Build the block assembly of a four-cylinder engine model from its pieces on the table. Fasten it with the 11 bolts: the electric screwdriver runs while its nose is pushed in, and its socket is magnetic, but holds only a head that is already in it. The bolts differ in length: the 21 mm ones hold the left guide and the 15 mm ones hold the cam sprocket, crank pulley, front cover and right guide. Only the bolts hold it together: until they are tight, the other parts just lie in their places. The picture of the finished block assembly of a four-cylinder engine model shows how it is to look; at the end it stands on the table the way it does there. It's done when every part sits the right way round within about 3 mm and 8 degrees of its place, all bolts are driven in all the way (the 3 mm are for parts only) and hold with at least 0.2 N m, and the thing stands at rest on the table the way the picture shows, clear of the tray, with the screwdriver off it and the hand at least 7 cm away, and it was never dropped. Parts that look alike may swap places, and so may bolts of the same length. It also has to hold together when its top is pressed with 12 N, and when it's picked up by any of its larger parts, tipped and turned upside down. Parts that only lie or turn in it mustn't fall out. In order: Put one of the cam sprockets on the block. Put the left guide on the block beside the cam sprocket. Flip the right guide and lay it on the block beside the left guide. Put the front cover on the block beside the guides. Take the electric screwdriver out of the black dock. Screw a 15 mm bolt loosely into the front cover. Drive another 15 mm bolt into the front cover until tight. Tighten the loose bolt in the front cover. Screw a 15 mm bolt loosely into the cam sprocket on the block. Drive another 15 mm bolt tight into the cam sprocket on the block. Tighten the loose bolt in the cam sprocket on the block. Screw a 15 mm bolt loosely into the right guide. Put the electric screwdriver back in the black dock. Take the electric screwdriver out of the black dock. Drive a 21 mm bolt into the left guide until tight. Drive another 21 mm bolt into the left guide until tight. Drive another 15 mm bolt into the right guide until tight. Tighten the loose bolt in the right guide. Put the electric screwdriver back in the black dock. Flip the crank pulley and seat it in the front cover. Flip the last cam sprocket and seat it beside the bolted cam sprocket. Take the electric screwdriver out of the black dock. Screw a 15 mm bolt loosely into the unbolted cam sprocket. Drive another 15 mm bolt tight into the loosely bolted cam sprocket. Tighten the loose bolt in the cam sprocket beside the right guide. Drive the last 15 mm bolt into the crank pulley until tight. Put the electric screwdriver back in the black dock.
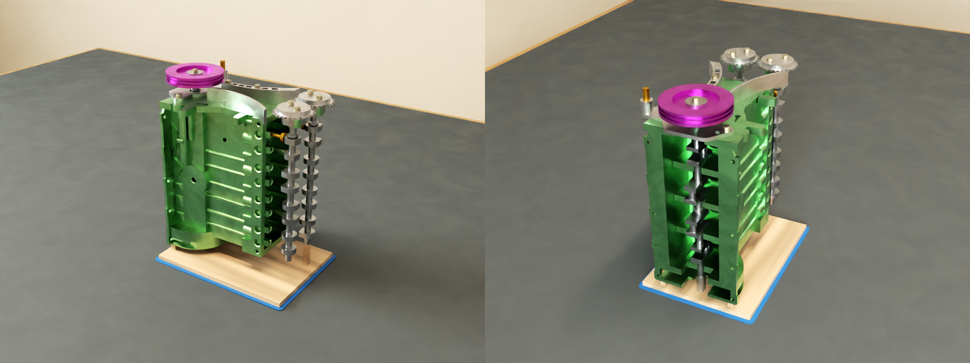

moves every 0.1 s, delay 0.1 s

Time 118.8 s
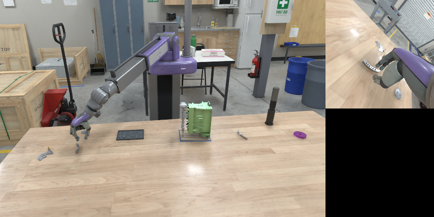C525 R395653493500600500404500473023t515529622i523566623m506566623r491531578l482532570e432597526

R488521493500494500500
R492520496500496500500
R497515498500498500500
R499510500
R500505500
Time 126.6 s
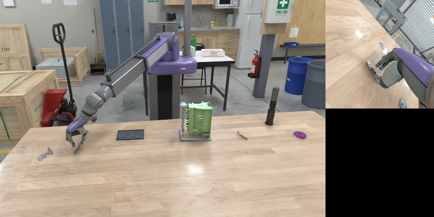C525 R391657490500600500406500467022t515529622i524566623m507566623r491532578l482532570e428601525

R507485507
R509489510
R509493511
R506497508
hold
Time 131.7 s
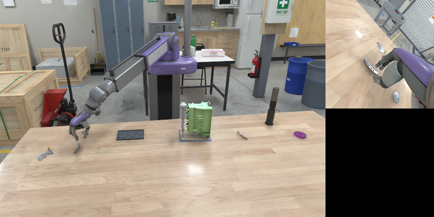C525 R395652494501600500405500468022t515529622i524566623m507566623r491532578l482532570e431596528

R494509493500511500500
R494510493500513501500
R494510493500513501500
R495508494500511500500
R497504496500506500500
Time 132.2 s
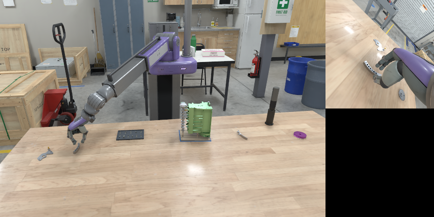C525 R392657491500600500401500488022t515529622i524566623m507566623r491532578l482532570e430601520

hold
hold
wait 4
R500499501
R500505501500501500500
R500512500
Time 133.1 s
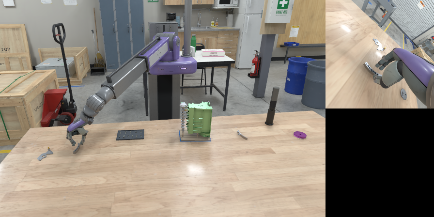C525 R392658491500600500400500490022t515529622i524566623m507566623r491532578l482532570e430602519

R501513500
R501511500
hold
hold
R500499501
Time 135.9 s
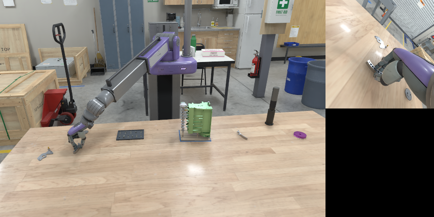C525 R391662490500600500400500491007t515536622i524559622m507557624r491532578l482532570e430605518

Ri500499500
Rt500503499m500497499
Rt500508498i499498500m499494498r500499498l501500499
Rt501512496i499496499m499492497r500499496l501499496
Rt501512496i499495499r500499496l502499496
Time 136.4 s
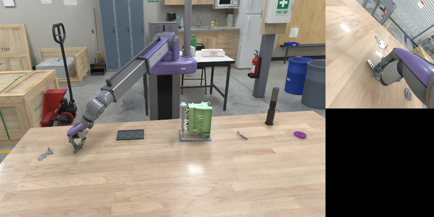C525 R391662490500600500400500491005t515536622i523557622m506556624r491531577l482532569e430605518

Rr500499496l502499496
Rr500499496l502500496
Rr500499496l501499496
Rr500499496l501499496
R500498501t500512496r500499496l500499496
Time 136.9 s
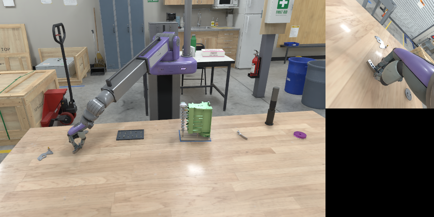C525 R391662490500600500400500491005t516536622i523557622m506555623r492530572l484530562e430605518

R500496501r500499496
R501494501r500499496
R501494501m500493497r500500496l500501499
R501494501r500500496
R500494501l500501499
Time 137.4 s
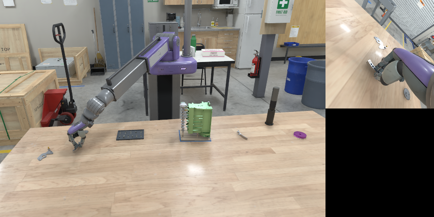C525 R391661490500600500400500491005t515537622i523557622m507556624r492529567l483530558e430604518

R500494501r500500497
R500494500
R500495500
hold
hold
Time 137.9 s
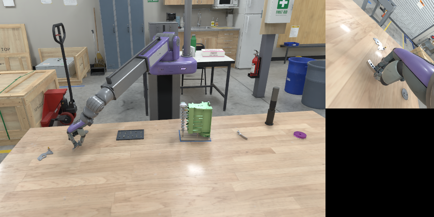C525 R391659490500600500400500491005t515537622i523557622m507556624r492529564l483531557e430602518

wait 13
Ri500497499
hold
hold
Ri499497499
hold
Ri499496499
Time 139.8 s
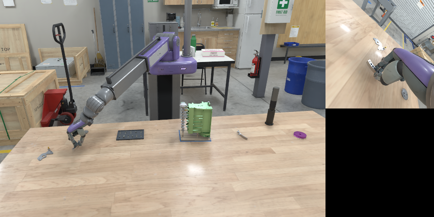C525 R391659490500600500400500491005t515537622i524558622m507556624r492529564l483531557e430602518

hold
Rt501511496
hold
Rm499492496
hold
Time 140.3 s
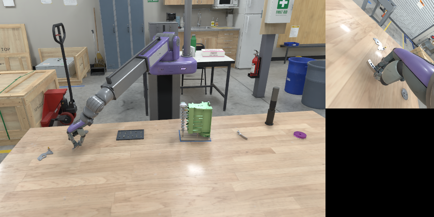C525 R391659490500600500400500491005t516537622i524557622m507556624r492529564l483531557e430602518

hold
hold
Rm499493497
hold
hold
hold
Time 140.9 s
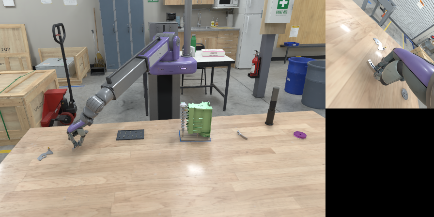C525 R391659490500600500400500491004t516537622i524557622m506556624r492529564l483531557e430602518

hold
hold
Rt500511496
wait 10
R502494501
R505488502500499500500
R514484503501497500500
R526485505502494499500
R536486507503491499500t499511495r500500498
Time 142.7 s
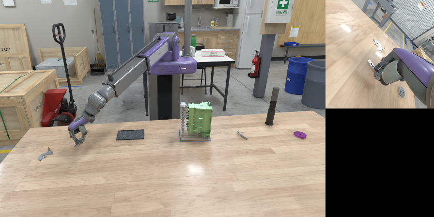C525 R397654491501600501401501487004t516537622i524557622m506556624r492529564l483531557e434598520

R541485509503489499500
R542483510503488499500
R541481510503488498500t500512496i500497499
R541480510503487498500
R541480511503486498500
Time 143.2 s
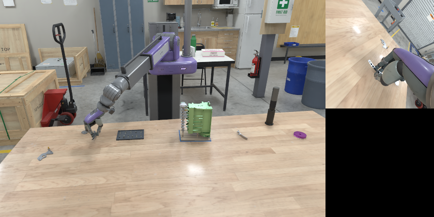C525 R417646496501600507406503467005t515537622i524557622m506556624r492529564l483531557e450589528

R542480510503485498500
R541478510503484498500
R541478509503484498500
R541479509502484498500
R542478508501484498500
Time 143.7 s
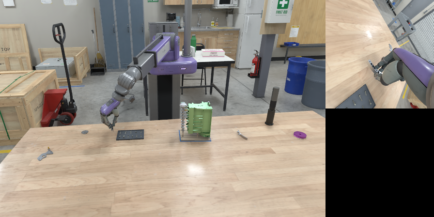C525 R438635500501599512418508443005t515537622i524557622m507556624r492529564l483531557e465580537

R541477507501484497500t501511496m499492496
R541476506501483497500
R540476505501483497500
R541477505500483498500i499496499
R541477505499483498500m500493497
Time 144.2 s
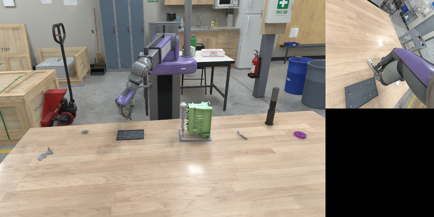C525 R456625503501599513436511424005t515537622i524558622m506555623r492529564l483531557e475571543

R541478506499483497500
R541479507499483497500
R542481507499484497500t500511496
R542483506499484497500
R543483505499483497500
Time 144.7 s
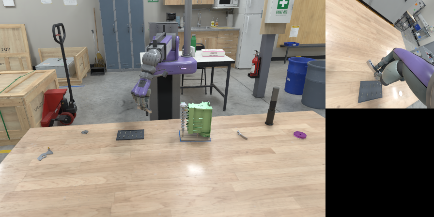C525 R479615506500599512463511408005t515537622i524557622m507556624r492529564l483531557e490561552

R544484504498483498500
R544484505498484498500
R545485507498483498500
R545487509498483498500
R544489509497484498500
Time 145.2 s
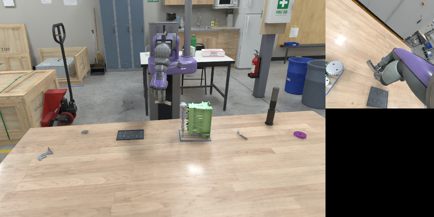C525 R500608508499600509489508401005t515537622i524557622m507556624r492529564l483531557e499557556

R546491510497483499500
R546493510497483499500
R546494509497483499500
R545495508496484499500
R543497509496484500500
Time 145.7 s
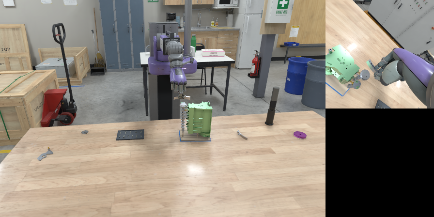C525 R525604512498600502520502402005t515537622i524557622m507556624r492529564l483531557e514554563

R539498509497486500500
R529503507498489500500
R517510505498493500500
R507511503
hold
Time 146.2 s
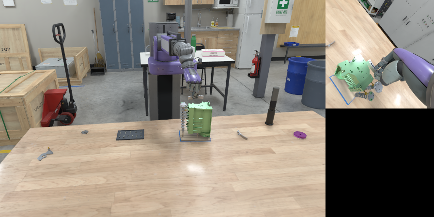C525 R538607515496600497536499407005t515537622i524557622m507556624r492529564l483531557e522557566

hold
hold
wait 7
Rm499492496
hold
hold
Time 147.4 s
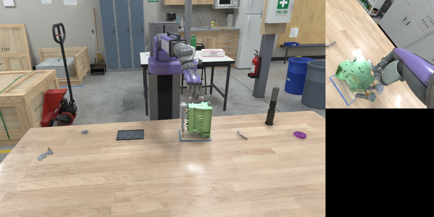C525 R538607515497600497536499407005t515537622i524557622m507555623r492529564l483531557e522558566

hold
Rm499493497
hold
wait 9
R499502501500499499500
R500508501499498499500
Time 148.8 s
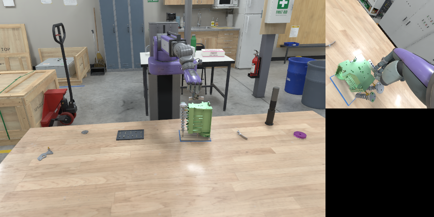C525 R538607515497600497536499407005t515537622i524557622m506555623r492529564l483531557e522558566

R500513501499497498500
R500516501
R500515500499499499500
R501512500
R500508501
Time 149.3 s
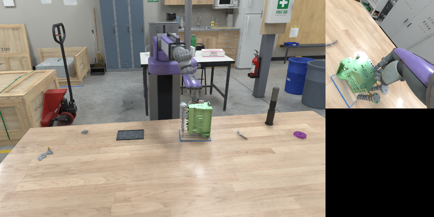C525 R538614515499600496539497408005t515537622i524557622m506555623r492529564l483531557e521564566

hold
hold
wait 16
R500500500
R500503500501499500500
R500504500
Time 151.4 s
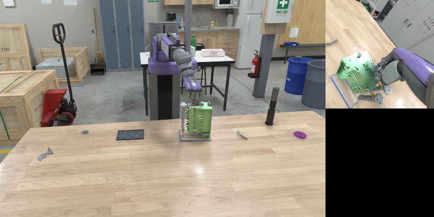C525 R539616515499600496539497408005t515537622i524557622m506555623r492529564l483531557e521565566

R499503499
R500501499
R500500500
R500500502
R500501503
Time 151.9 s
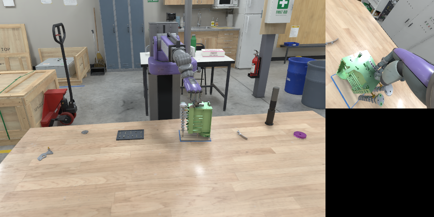C525 R539617515499600497540497408004t515537622i524557622m506556623r492529564l483531557e521566565

Rt501511496
R499500502
R498500502i499496499
R497500501
R497500500
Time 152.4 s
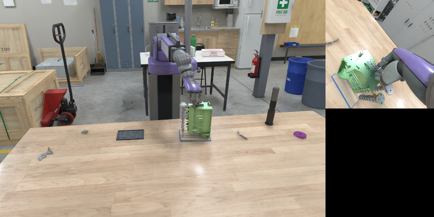C525 R539617515499600496540497408005t515537622i524558622m506556624r492529564l483531557e520566566

R498500499m499492496
R499500499
R500500499
R501500499
R501500500
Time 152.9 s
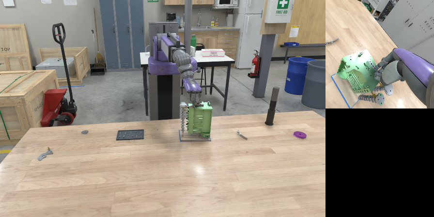C525 R539617515499600497540497408004t515537622i524557622m506555623r492529564l483531557e521566565

R501500501m500493497
R500500502
Rt502512496
R499500501
hold
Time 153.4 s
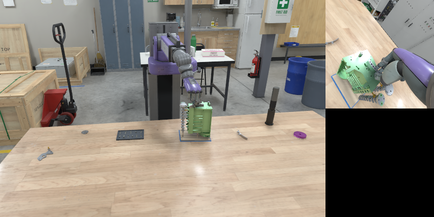C525 R539617515499600497540497408004t514537622i523556622m506555623r492529564l483531557e521566566

hold
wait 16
R499499501500501499500
R499500500500503499500
R500500500500503500500
hold
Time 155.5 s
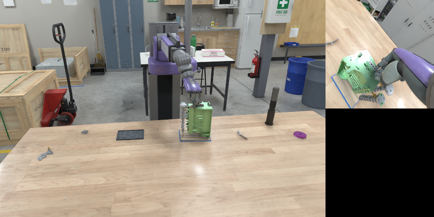C525 R539617515500600497537497407004t515537622i523557622m506556623r492529564l483531557e521566566

R500500501500501500500t502512496
Rt503512496
hold
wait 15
Rt503509497i500498499m500494497
Rt501504499i500499500m500498499r500500499
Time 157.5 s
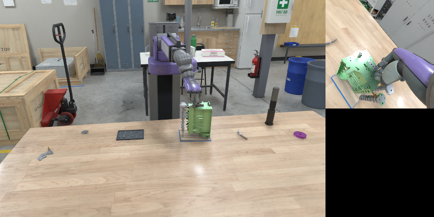C525 R539617515499600497536497407004t515537622i523557622m506556623r492529564l483531557e521566566

Rt500499500i499500500m499500500r499500500
Ri500501500m500501500r499500500
Rt500499500m500501500r500500499
R499499500t500499500i500501500r500500499
Rt500497500i500503501m500502500
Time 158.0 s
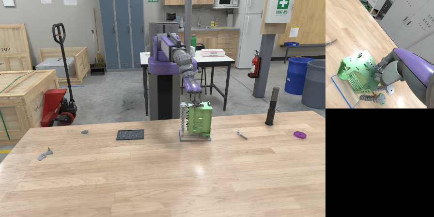C525 R539617515499600497536497407008t514535622i524558622m506558624r492529564l483531557e521566566

Rt500495500i500504501m500503500
Rt500497500m500504500r500500501l500500502
Rt501500500i500501500m500503499r500501505l500499505
Rr500501506l500500508
Rl500501506
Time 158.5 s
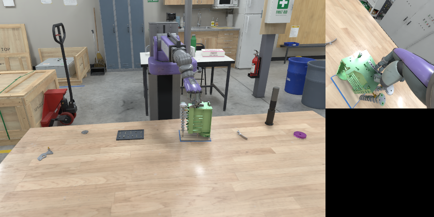C525 R539617515499600497536497407015t515532622i524562623m506562623r492529568l483530560e521566566

Rt500501500r500501503l500501504
Rr500501503
Rr500501503l500501502
Rr499501503l500501502
Rr499501504l500501505
Rl500501505
hold
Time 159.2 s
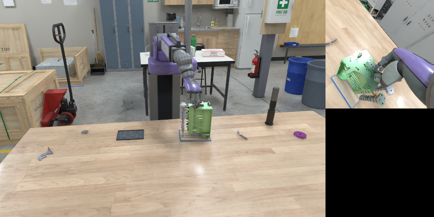C525 R539617515499600497536497407014t515533622i524561622m506562623r491531577l482532568e521566566

R499494501
R499488502
R496482504
R493480506
R490481508
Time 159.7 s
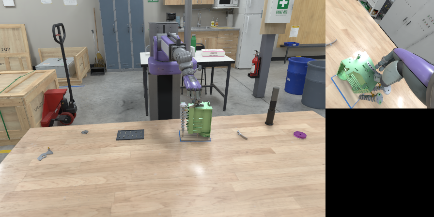C525 R538613516499600497536497407014t515533622i524562622m506562623r491532578l482532570e520562567

R489485510
R491491507
hold
hold
hold
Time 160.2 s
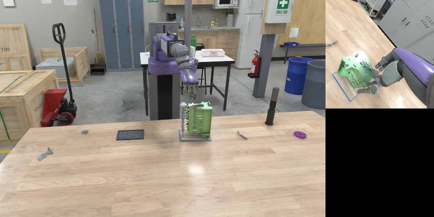C525 R535608519499600497536497407014t515533622i524562622m506562623r491532578l482532570e518559570

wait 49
Rt500498500i500503501m500499500
Rt499489502i499515501m499492495
Rt500474503i499529500m499482485
Rt501467501i496534497m499480476
Rt501469498i493527495m502484471
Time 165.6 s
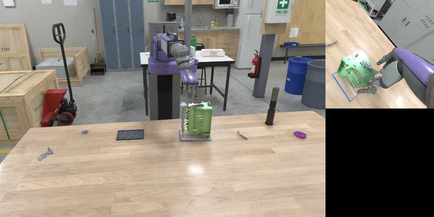C525 R535608519499600497536497407042t515510625i522589623m505545608r491532578l482532570e518559570

Rm502491480
Rm500496490
Rm500499496
hold
hold
hold
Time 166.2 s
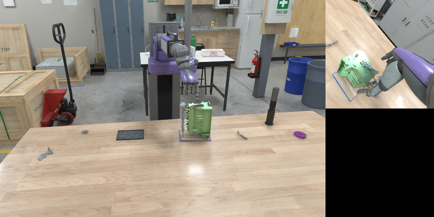C525 R535608519499600497536497407064t515490622i516603619m506536587r491532578l482532570e518559570

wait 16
R505500500501499500500t500503500i500497501
R517502500503498501500t500506500i499494502
R530504499506497501500t500509499i499491502
R540504498508497501500t500510499i500490502
R545504497508498501500t500510500i500491502
R548505497508500501500t500505500i500496501
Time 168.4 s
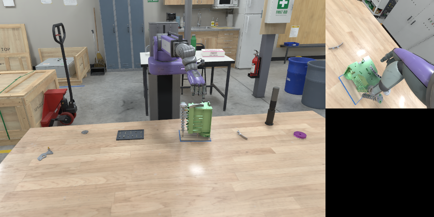C525 R547609518498600505540506408048t515502622i515593621m506536587r491532578l482532570e531558563

R548508497508503501500t500503500i500495501
R548513496508505500500t500502500i500499500
R543520497507507500500t500502500i500497500
R537530497505508501500
R531538498502508502500t500502500
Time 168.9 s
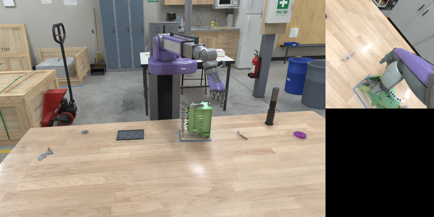C525 R571617517497598519533519407040t515507622i516587622m506536587r491532578l482532570e552563555

R526542499499507503500
R524544500497505502500
R525544501495503502500
R526543501493502501500
R526539501492501499500
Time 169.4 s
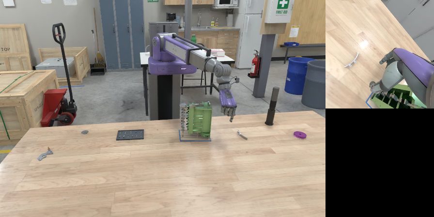C525 R583636516495598517523518404038t515508622i516586622m506536587r491532578l482532570e564578555

R525533502491499497500
R525524502492498497500
R523517503492498497500
R520513503494499496500
R514509503495499496500
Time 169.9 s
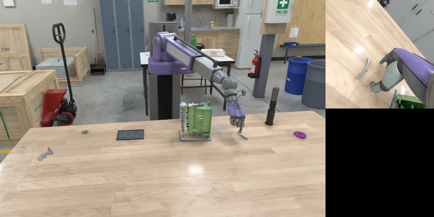C525 R598653516498600503525504403038t515508622i516586622m506536587r491532578l482532570e575596561

hold
hold
hold
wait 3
R500499501
hold
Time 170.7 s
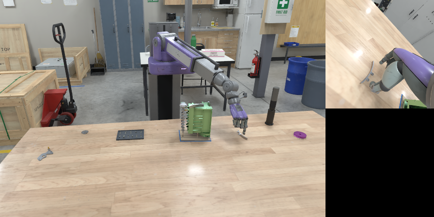C525 R600654516500600500525500403038t515508622i516586622m506536587r491532578l482532570e576597562

hold
R499499500
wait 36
R501503500
R504509500
R505514500
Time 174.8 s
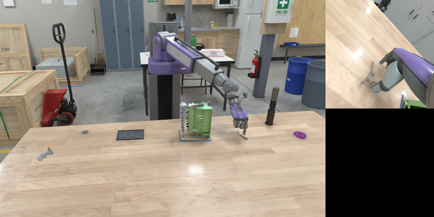C525 R601656516500600500525500403038t515508622i516586622m506536587r491532578l482532570e577599562

R503514501
R501510501
R501504501
R502500501
R503499501
